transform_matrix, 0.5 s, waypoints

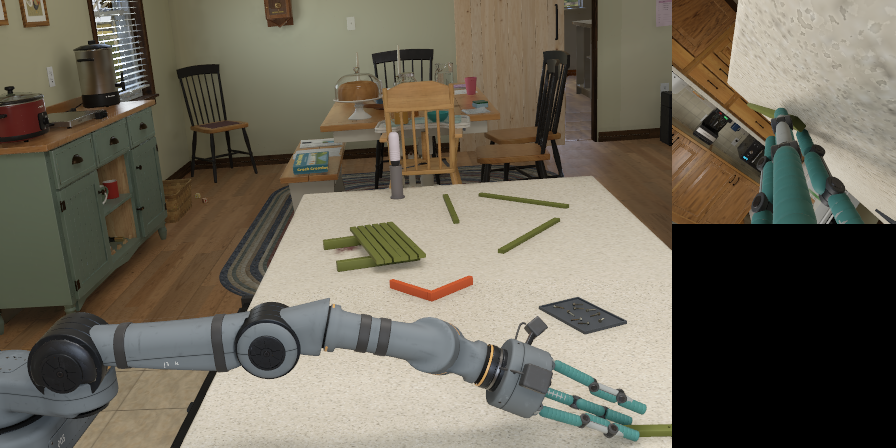R 1004 -12 23, 91 -2 -42, -42 0 -91, 29. Base. Camera 731 -1054 631, -11 96 -27, 99 9 -8
matrix: -0.017 -0.416 0.909 1.004 -1.000 0.003 -0.017 -0.012 0.004 -0.910 -0.416 0.023; gripper: 0.029
base: 0.000 0.000 0.000

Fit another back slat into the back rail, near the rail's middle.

matrix: -0.017 -0.416 0.909 1.004 -1.000 0.003 -0.018 -0.012 0.005 -0.910 -0.416 0.019; gripper: 0.000
